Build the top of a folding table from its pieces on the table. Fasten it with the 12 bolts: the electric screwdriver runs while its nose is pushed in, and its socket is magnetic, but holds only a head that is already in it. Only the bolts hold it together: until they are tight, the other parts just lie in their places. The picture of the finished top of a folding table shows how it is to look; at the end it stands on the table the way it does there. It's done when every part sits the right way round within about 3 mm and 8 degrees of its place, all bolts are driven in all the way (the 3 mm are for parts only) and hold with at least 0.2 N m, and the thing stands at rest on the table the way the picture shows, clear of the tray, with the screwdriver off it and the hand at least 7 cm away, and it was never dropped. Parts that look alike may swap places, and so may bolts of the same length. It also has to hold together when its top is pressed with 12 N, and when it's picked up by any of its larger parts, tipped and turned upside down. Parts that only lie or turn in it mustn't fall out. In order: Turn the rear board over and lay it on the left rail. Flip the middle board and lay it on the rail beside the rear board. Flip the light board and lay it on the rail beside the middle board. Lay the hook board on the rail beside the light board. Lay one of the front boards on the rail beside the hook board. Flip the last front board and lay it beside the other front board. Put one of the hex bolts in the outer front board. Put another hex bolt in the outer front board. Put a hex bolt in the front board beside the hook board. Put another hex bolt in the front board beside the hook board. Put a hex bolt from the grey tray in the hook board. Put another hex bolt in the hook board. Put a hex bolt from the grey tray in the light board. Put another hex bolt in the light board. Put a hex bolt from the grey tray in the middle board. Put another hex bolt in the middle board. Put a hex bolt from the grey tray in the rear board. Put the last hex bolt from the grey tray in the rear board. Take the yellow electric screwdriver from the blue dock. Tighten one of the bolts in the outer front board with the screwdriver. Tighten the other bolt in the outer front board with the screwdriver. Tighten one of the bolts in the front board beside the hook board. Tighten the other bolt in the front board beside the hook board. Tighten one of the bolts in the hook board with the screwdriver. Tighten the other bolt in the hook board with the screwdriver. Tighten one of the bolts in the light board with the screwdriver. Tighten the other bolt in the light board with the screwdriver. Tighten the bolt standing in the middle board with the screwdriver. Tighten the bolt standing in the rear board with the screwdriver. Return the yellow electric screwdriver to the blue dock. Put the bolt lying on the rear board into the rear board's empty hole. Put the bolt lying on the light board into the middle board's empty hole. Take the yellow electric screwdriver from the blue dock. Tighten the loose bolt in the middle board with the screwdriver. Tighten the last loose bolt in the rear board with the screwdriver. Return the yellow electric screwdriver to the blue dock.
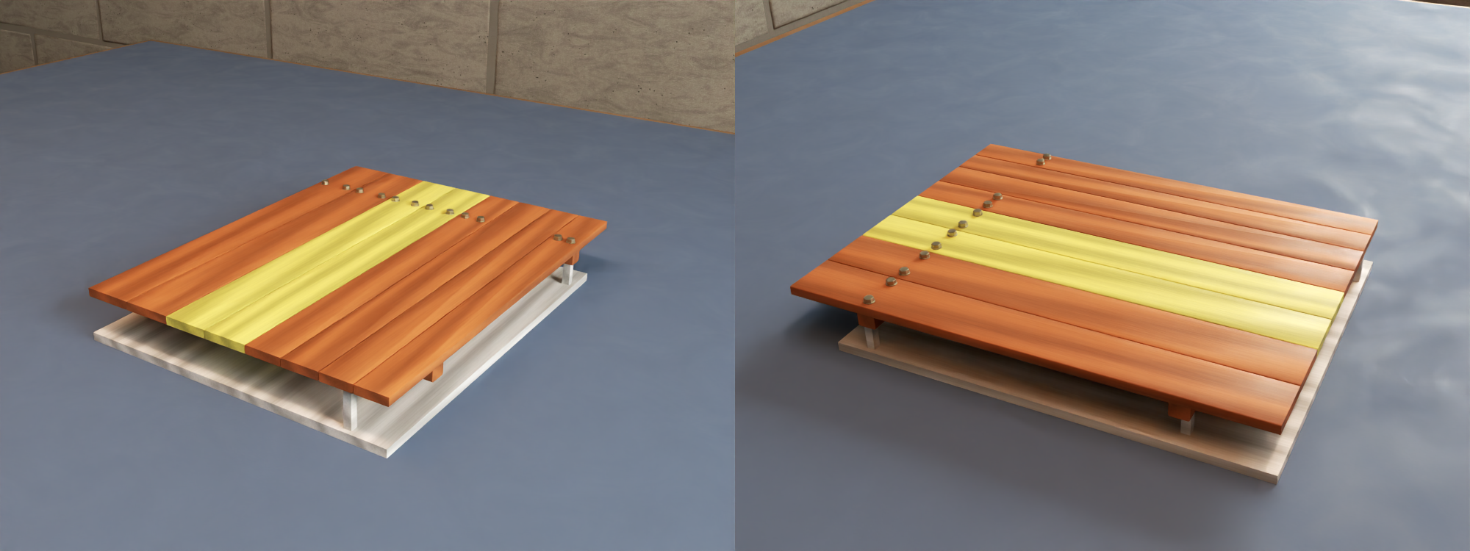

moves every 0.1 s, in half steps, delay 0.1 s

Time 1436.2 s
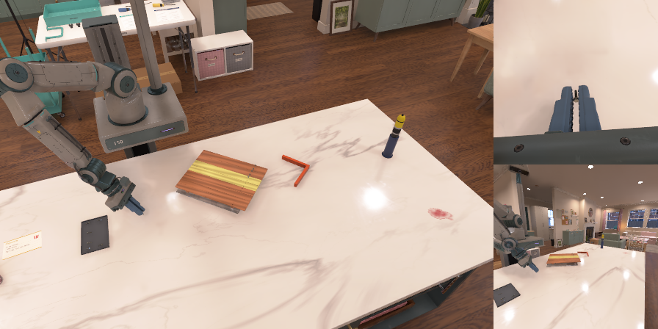C545 R400747437553584489480500402006e322625462

R543496510500514510500
R552500516504518513500
R569502525507522518500
R582502532508526522500e578542431
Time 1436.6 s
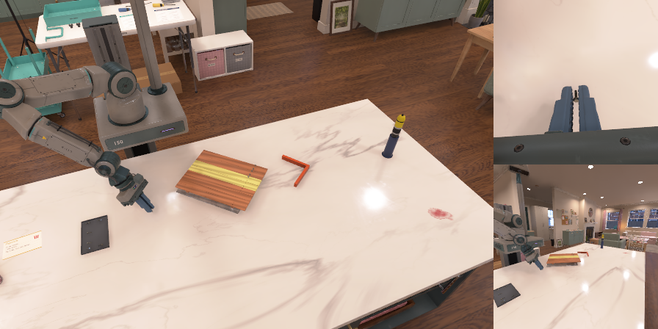C545 R408746439544588485469500405006e313641461

R585500536508528524500
R584498538510530522500e620520433
R586496539512530523500
R588494539512528521500e638510451
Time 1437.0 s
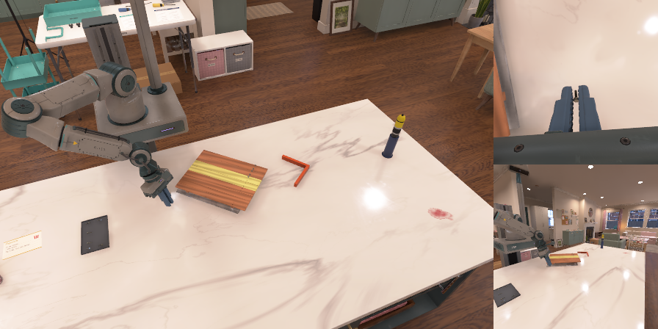C545 R425746446527595484451499413006e333648447

R590492539514528521500
R588496539515528519500e631514476
R588496539517528519500
R588496541517528517500e617522494
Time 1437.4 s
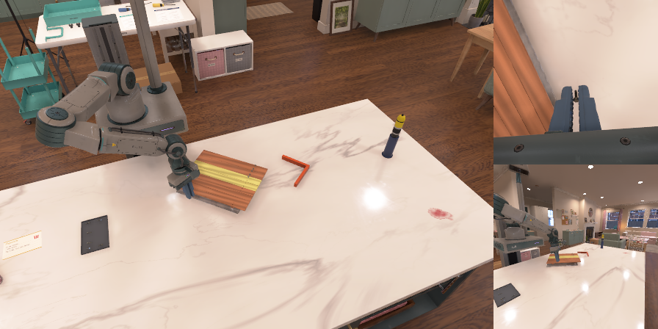C545 R444745454509599490434499425006e362650439

R588496543517528515500
R586500543520528514500e605530506
R586496543520528514500
R588492543520528514500e593532515
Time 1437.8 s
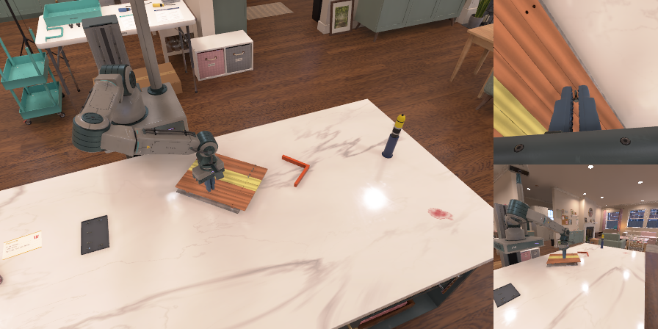C545 R462744463496600503420499440006e385654439

R590492543520528512500
R591494544521528510500
R592494542521526508500e582536530
R580498538519524508500
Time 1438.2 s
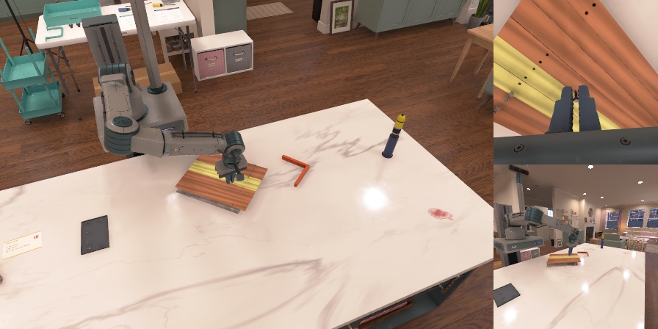C545 R481743472489598519410498457006e405660443

R562508530515520505500
R539516520510512502500
R519528510506506501500
R506524501
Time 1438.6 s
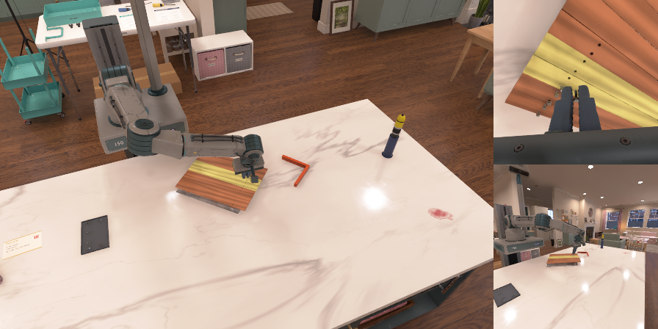C545 R494744479488594532405498470006e417667448

hold
hold
hold
R500500500
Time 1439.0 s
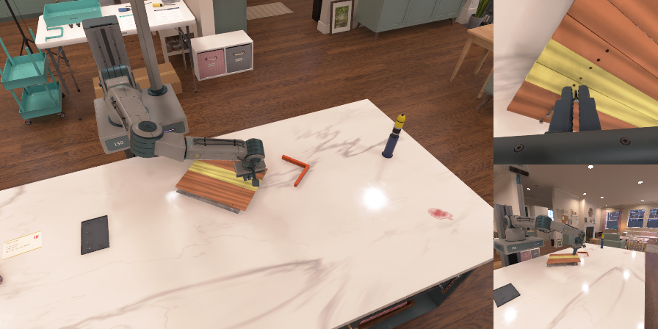C545 R495747479489594533404499471006e418669449

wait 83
R500504500
R502510502502500502500e513490507
R502512502
R502506500502500502500e511490506
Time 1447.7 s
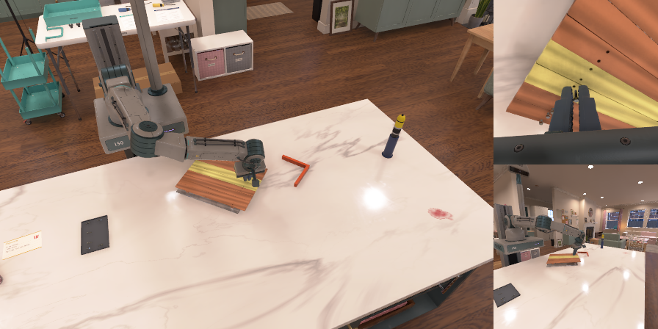C545 R495749479488594533404498471006e419669449

hold
R500500500
R500502500
hold
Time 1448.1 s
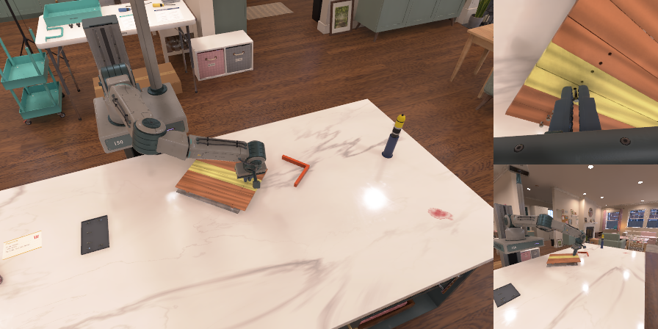C545 R495749479487593534404497471006e420667450

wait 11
R500502500
R500506500e506492503
R500510500
Re506490503
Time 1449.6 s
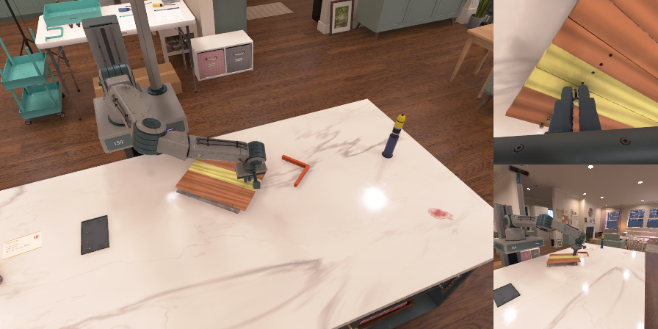C545 R495750479487593534404497470006e420667450

hold
hold
hold
hold
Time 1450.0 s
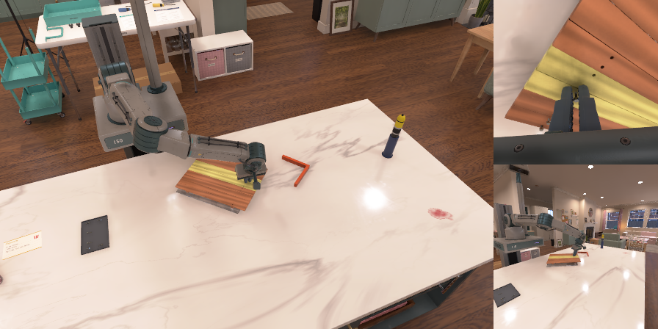C545 R496751479487593534404497471006e421666451

hold
R498500500
hold
hold
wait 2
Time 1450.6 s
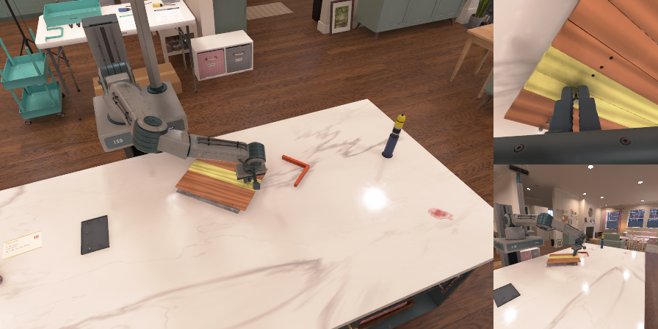C545 R495751479487593534404497471006e421666451

hold
hold
hold
hold
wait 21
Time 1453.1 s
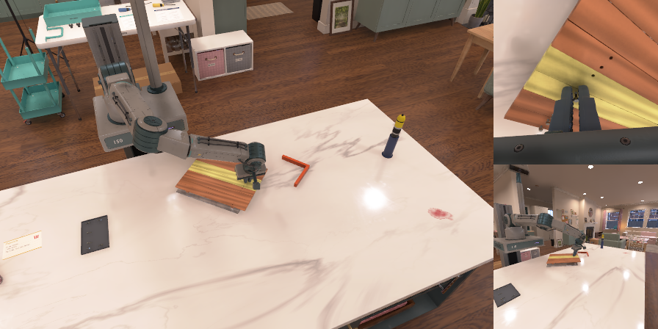C545 R495751479487593534404497471006e421666451

hold
hold
hold
hold
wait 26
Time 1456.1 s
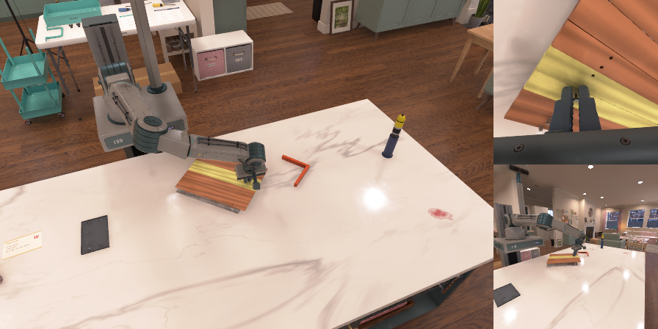C545 R495751479487593534404497471006e421666451

hold
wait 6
R500500500500500500514
R500500500500500500506
hold
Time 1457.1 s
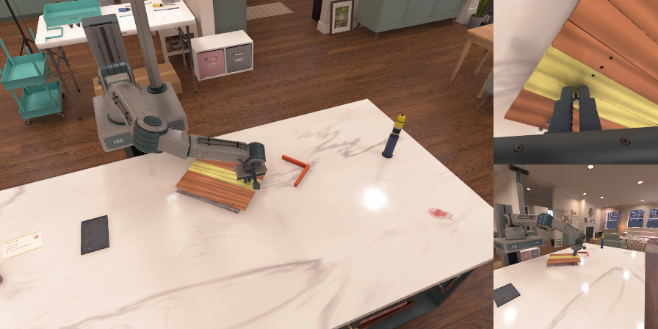C545 R495751479487593534404497471019e421666451

hold
R498494500
R494482499498498500500
R483472493496494499500
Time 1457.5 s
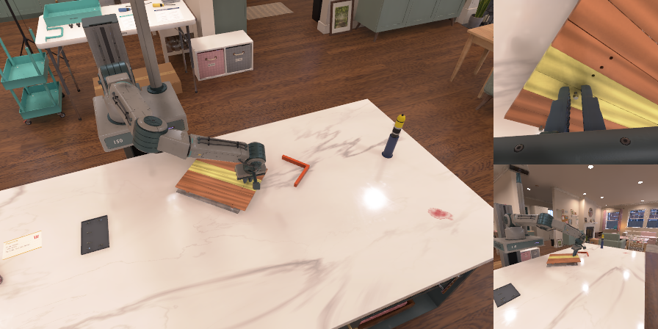C545 R495751479487593534404497470012e421666451

R453474479489486496500
R425486467481478492500e437454470
R408494460478474490500
R404500459478472490500
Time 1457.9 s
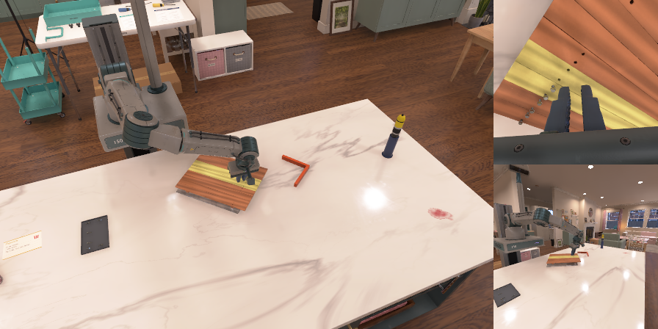C545 R486746475487596525408497462012e413658447

R404502459480470488500e417454476
R406506460480470488500
R408506460480472486500e412462483
R409504463480472486500
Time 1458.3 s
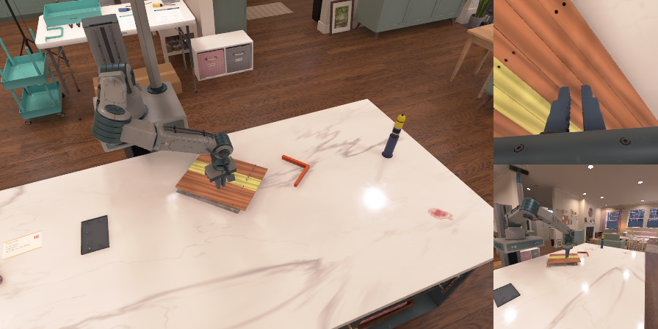C545 R467747466492599507417498444012e396648442

R409504463481470484500e401466494
R408504460481470482500
R408502460483470481500e383474504
R408500460483472481500
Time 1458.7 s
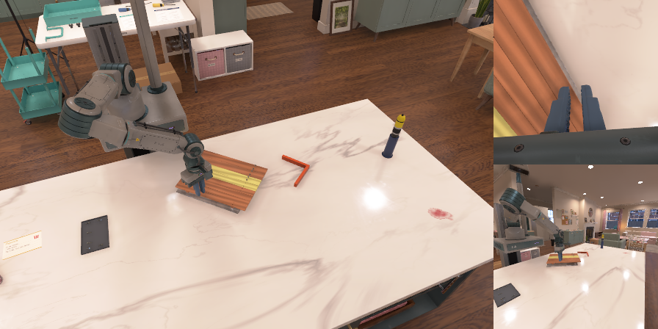C545 R448748458504600493431498428012e376641440

R407500462485472481500e370484520
R409500465488470479500
R409500463488470477500
R411500463488472477500e366492550
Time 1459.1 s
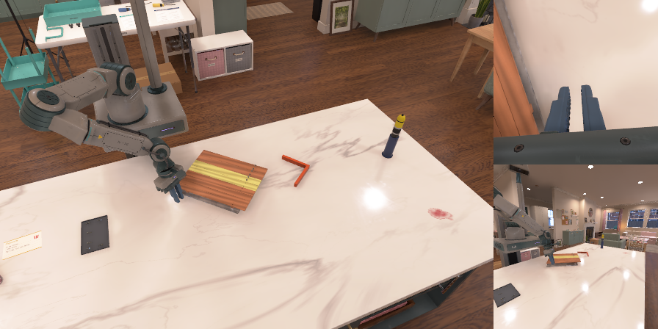C545 R428748450521597485447498415012e349637444

R413500465490472478500
R415498466490470476500
R413500463492470476500
R411502465495472475500
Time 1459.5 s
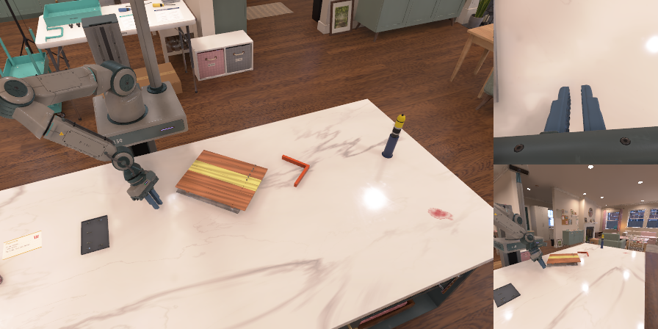C545 R410748443540590484466498406012e324633456

R411500465495472475500
R411498467495470475500
R409498466497470475500
R410498471501470474500
